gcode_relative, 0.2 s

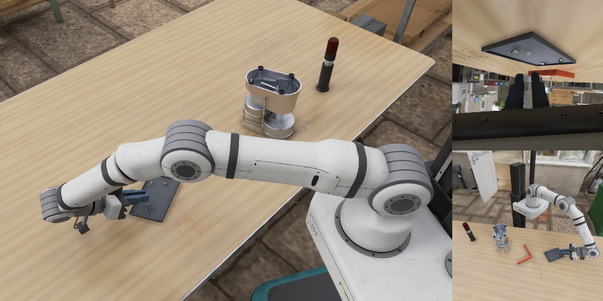R 548 -290 811, -82 -27 -51, 38 -91 -13, 10. Base. Camera 508 372 1679, -19 -65 -74, -96 27 1

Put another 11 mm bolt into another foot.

G91 G1 X1.4 Y-0.3 Z-9.9 A0.7 B0.8 C1.4 S10.2
